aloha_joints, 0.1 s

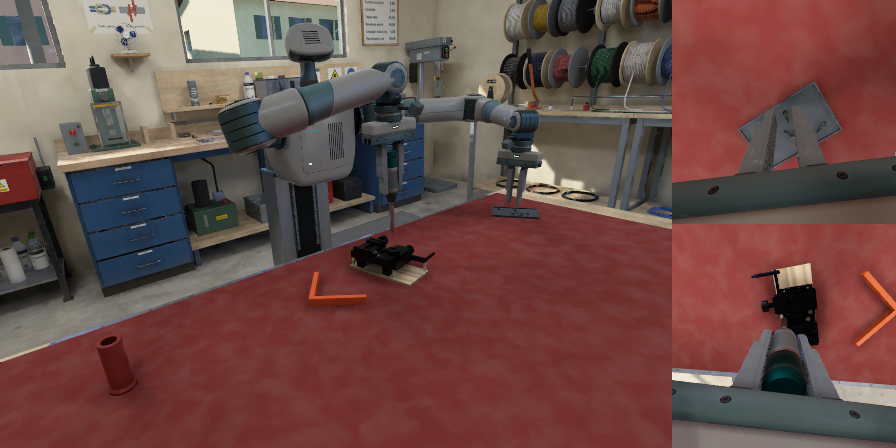R joints 97 26 -79 108 -79 100 -92, 533 -70 219, -1 2 -100, -7 -100 -2, 34. L joints 88 73 -92 104 -88 84 -50, 534 482 60, -1 -6 -100, -98 -17 2, 22. Torso joints 596. Base. Camera 1245 -705 481, -79 51 -35, 57 82 -7
[1.533, 1.274, -1.606, 1.808, -1.543, 1.474, -0.867, 0.17, 1.691, 0.459, -1.373, 1.892, -1.375, 1.748, -1.606, 0.26, 0.596, 0.000, 0.000, 0.000]

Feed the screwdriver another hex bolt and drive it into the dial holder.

[1.510, 1.291, -1.631, 1.813, -1.616, 1.453, -0.851, 0.17, 1.674, 0.463, -1.389, 1.923, -1.402, 1.750, -1.656, 0.00, 0.597, 0.000, 0.000, 0.000]
